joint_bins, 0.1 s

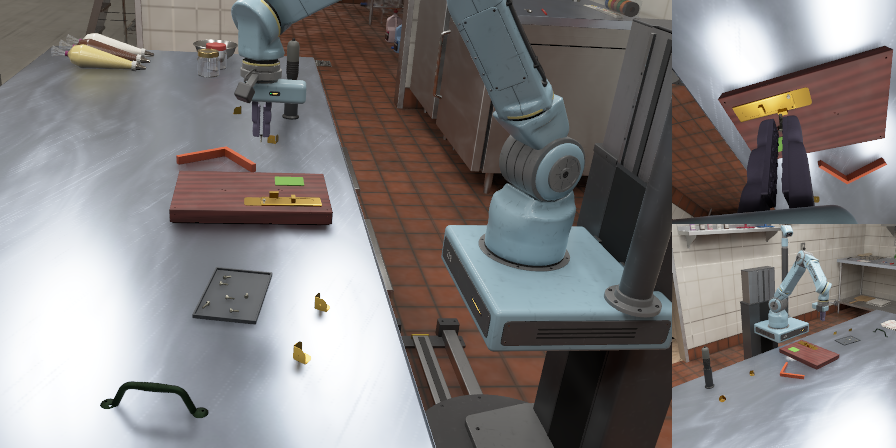R joints -18 29 -39 97 2 73 46, 552 -74 203, 0 3 -100, 100 -9 0, 5. Torso joints 429. Base. Camera 576 1105 586, -13 -89 -43, -99 11 7

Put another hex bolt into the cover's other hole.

125 132 122 128 126 125 140 0 128 128 128 128
